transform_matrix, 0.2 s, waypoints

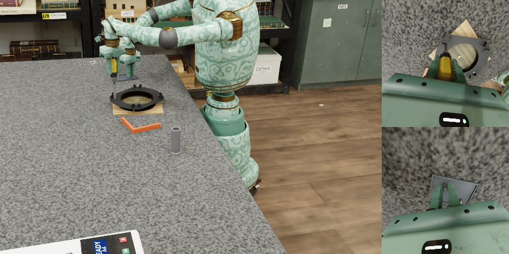R 470 -204 25, 0 0 -100, 83 56 0, 15. L 596 122 182, 0 0 -100, -88 -47 0, 29. Base. Camera 816 2150 975, -25 -84 -47, -96 27 4
right matrix: -0.557 0.831 0.004 0.470 0.831 0.557 -0.002 -0.204 -0.004 0.003 -1.000 0.025; gripper: 0.015
left matrix: 0.472 -0.882 -0.002 0.596 -0.882 -0.472 0.004 0.122 -0.005 0.000 -1.000 0.182; gripper: 0.029
base: 0.000 0.000 0.000

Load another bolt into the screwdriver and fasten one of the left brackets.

right matrix: -0.554 0.832 -0.002 0.471 0.832 0.554 0.002 -0.204 0.003 0.000 -1.000 0.024
left matrix: 0.473 -0.881 0.005 0.596 -0.881 -0.473 -0.012 0.122 0.013 0.001 -1.000 0.177; gripper: 0.019
base: 0.000 -0.001 0.000
